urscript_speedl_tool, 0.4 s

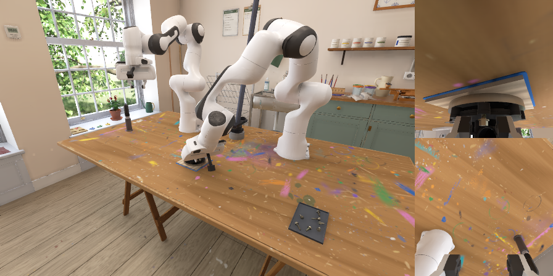R -376 141 1104, 0 100 0, -100 0 -2, 47. L -32 449 852, -25 85 46, -90 -2 -44, 24. Camera 1252, 0 37 93, 100 0 0

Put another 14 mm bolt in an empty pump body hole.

speedl(in_tool([0.000, 0.000, 0.000, 0.00, 0.00, 0.00]), a=5) # right
rq_move(106) # right
speedl(in_tool([-0.005, -0.001, -0.024, 0.00, 0.00, 0.00]), a=5) # left
rq_move(202) # left
